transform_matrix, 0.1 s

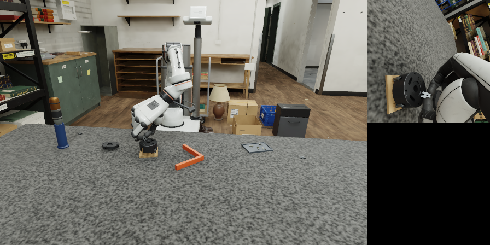R 682 -27 55, -21 -40 -89, 84 -55 5, 0, tips 26 51 154, 26 80 156, 9 64 89, -14 61 79, -31 60 72. Base. Camera 1567 256 487, -92 -11 -36, -12 99 1
matrix: 0.509 0.836 -0.206 0.682 0.737 -0.547 -0.396 -0.027 -0.444 0.050 -0.895 0.055; gripper: 0.000; thumb: 0.026 0.051 0.154; index: 0.026 0.080 0.156; middle: 0.009 0.064 0.089; ring: -0.014 0.061 0.079; little: -0.031 0.060 0.072
base: 0.000 0.000 0.000

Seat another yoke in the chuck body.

matrix: 0.498 0.837 -0.227 0.679 0.721 -0.545 -0.427 -0.027 -0.481 0.049 -0.875 0.054; thumb: 0.028 0.065 0.148; index: 0.029 0.067 0.148; little: -0.030 0.059 0.072
